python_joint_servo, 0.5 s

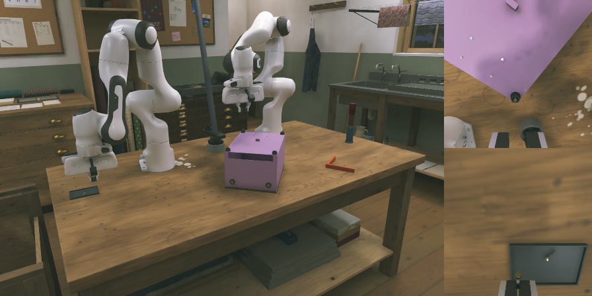R joints -23 9 -38 161 28 13 -83, 194 -694 70, 0 0 -100, -8 -100 0, 2. L joints 44 -19 14 146 5 53 42, 282 1 286, 0 0 -100, -21 -98 0, 17. Camera 1519 -845 592, -82 48 -32, 51 86 -3
right.servo_j([-0.405, 0.165, -0.658, 2.815, 0.482, 0.219, -1.446])
right.gripper.move(0.002)
left.servo_j([0.774, -0.330, 0.240, 2.542, 0.096, 0.922, 0.737])
left.gripper.move(0.017)

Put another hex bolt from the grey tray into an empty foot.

right.servo_j([-0.189, -0.181, -0.862, 2.780, -0.233, 0.583, -0.891])
right.gripper.move(0.003)
left.servo_j([0.771, -0.250, 0.174, 2.273, 0.054, 1.119, 0.428])
